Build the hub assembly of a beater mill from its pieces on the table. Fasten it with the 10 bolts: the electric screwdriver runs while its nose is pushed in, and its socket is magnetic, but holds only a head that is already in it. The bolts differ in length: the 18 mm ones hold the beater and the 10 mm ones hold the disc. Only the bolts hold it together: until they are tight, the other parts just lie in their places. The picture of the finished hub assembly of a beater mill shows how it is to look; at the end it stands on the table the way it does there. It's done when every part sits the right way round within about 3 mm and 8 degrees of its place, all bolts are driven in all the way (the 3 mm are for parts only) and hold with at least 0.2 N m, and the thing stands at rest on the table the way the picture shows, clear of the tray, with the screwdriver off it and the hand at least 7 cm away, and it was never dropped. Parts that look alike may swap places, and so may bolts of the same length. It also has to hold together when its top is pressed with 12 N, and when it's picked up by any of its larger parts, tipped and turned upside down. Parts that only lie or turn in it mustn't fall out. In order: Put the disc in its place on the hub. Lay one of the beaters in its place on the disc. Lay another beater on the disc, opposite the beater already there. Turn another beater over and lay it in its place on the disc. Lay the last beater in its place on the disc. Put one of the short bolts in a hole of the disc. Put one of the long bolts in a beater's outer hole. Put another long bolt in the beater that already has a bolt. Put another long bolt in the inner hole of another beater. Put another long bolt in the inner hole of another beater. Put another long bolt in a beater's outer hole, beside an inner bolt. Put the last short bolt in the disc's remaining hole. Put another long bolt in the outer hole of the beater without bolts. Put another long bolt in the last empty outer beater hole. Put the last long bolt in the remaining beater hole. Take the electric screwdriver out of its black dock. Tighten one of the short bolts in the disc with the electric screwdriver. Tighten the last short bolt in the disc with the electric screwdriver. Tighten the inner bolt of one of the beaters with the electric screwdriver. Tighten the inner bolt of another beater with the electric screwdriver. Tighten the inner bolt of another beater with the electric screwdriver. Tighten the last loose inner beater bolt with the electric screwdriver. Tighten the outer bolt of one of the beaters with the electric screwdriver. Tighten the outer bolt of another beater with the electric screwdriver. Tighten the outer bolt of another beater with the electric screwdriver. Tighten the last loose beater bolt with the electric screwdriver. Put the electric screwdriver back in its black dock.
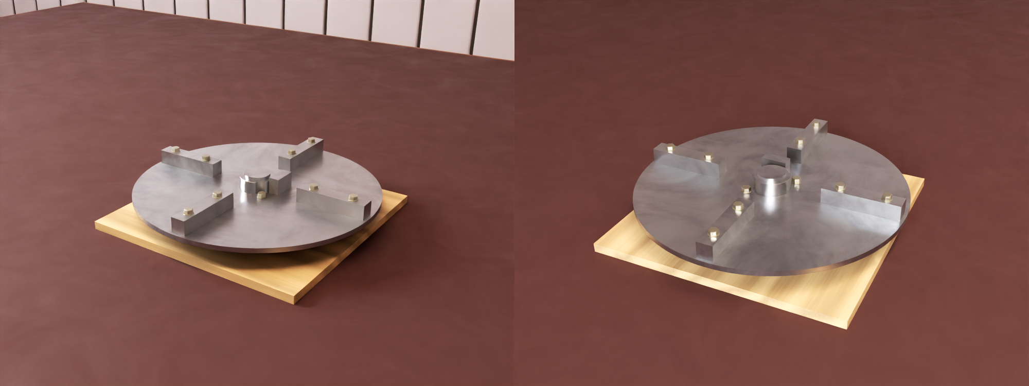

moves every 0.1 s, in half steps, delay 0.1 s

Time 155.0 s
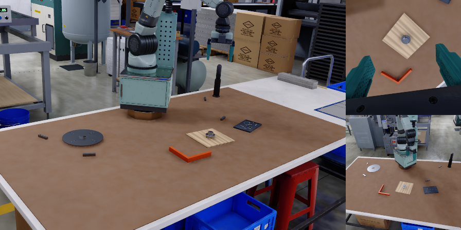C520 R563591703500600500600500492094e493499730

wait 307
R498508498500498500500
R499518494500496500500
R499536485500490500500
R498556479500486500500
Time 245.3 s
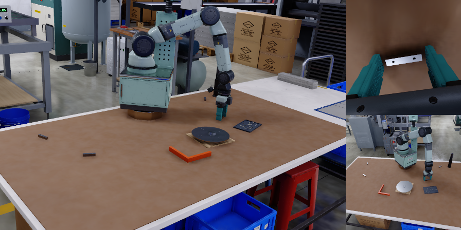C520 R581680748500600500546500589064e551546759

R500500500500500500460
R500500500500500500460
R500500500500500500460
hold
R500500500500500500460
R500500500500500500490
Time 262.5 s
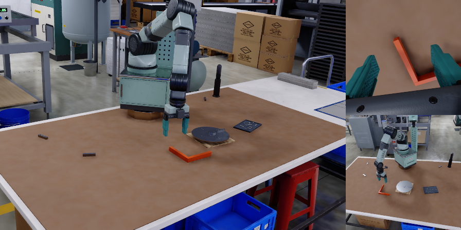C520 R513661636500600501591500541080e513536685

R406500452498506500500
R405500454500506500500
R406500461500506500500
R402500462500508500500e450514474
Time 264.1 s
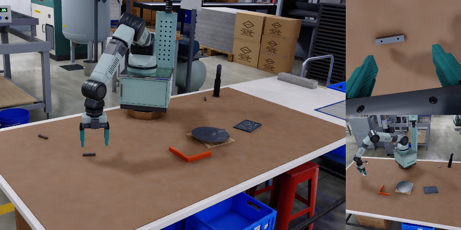C520 R432668611501600500597499524084e462553663

R484524499
R496514499
hold
hold
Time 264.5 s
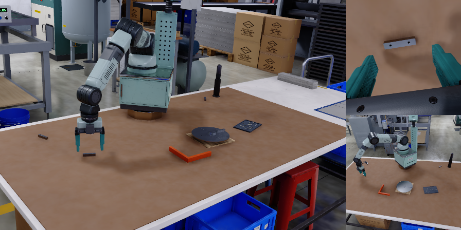C520 R429673610501600500597499523084e459559662

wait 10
R500500502500500500495
R499506504
R497512505500500502483
R492520511500502502500
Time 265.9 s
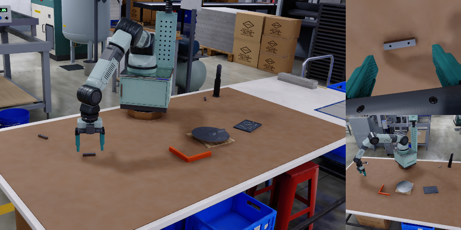C520 R429673611501600500597499523079e459559662

R491526514500502500497
R494526511500502500500
R497522505
R500516502
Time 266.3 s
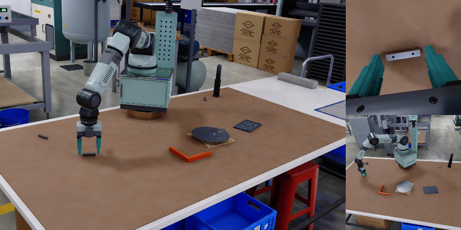C520 R427678613500600500598500522064e458561661

R500510502
R500504500
hold
hold
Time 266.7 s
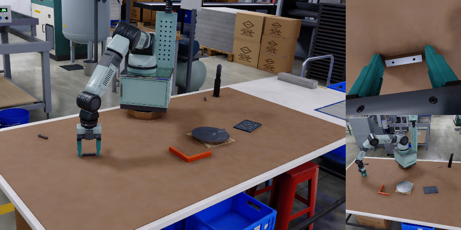C520 R427681613500600500598500522064e458563661

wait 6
R500500500500500500460
R500500500500500500460
R500500500500500500460
R500500500500500500490
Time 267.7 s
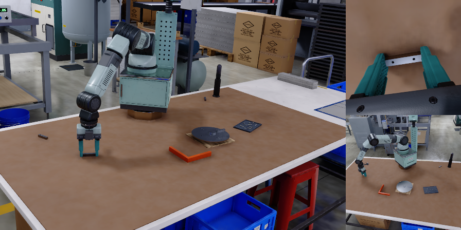C520 R427681613500600500598500522052e458563661

R500500500500500500490
R500500500500500500490
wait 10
R500498500
R500494500
R500486500
R506476501
R514464501
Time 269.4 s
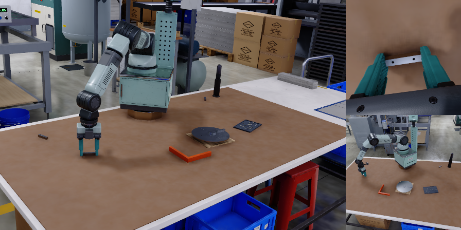C520 R427679613500600500598500522051e458562661

R528452502500498500500
R546448505500496500500
R563452511500494500500
R579460514502494500500
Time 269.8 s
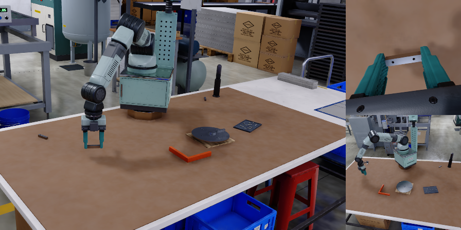C520 R433670614500600500597500523051e462553663

R587472515502494500500
R594484519500492500500e564470517
R593492523500492500500
R595496523500492500500
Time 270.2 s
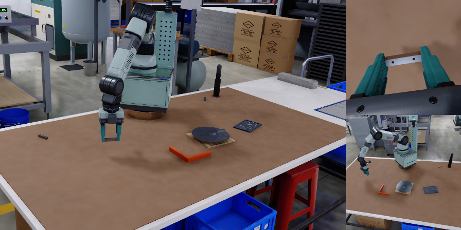C520 R451663617499600500596501528051e475544667

R593500527500492500500
R594500531500492498500
R593500533500494498500
R595500536502494500500
